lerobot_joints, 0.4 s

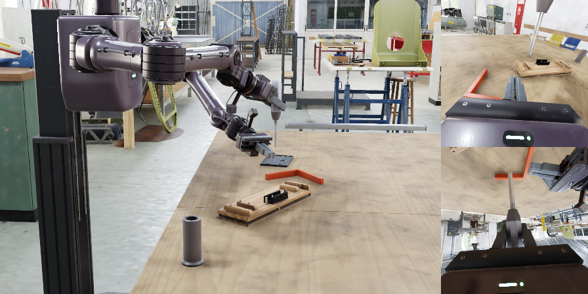R joints 87 43 -90 116 -35 -29 106, 561 25 1009, 64 55 -54, -65 76 -1, 29. L joints 55 59 -100 100 18 12 -114, 538 92 844, 57 -79 -22, -80 -60 7, 2. Torso joints 684. Base. Camera 561 -1653 1265, -10 97 -22, 99 10 0
{"right_j1.pos": 87.1, "right_j2.pos": 42.9, "right_j3.pos": -90.1, "right_j4.pos": 115.7, "right_j5.pos": -34.7, "right_j6.pos": -28.7, "right_j7.pos": 105.5, "right_grip.pos": 27, "left_j1.pos": 55.3, "left_j2.pos": 59.4, "left_j3.pos": -100.1, "left_j4.pos": 100.3, "left_j5.pos": 18.1, "left_j6.pos": 12.4, "left_j7.pos": -113.8, "left_grip.pos": 2, "t1.pos": 683.9, "forward.pos": 0.0, "left.pos": 0.0, "turn_left.pos": 0.0}

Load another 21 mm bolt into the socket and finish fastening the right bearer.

{"right_j1.pos": 87.2, "right_j2.pos": 43.1, "right_j3.pos": -89.8, "right_j4.pos": 116.0, "right_j5.pos": -34.3, "right_j6.pos": -26.6, "right_j7.pos": 104.0, "right_grip.pos": 0, "left_j1.pos": 51.0, "left_j2.pos": 51.6, "left_j3.pos": -99.1, "left_j4.pos": 97.4, "left_j5.pos": 26.4, "left_j6.pos": 11.3, "left_j7.pos": -120.1, "left_grip.pos": 0, "t1.pos": 684.0, "forward.pos": 0.0, "left.pos": 0.0, "turn_left.pos": 0.0}
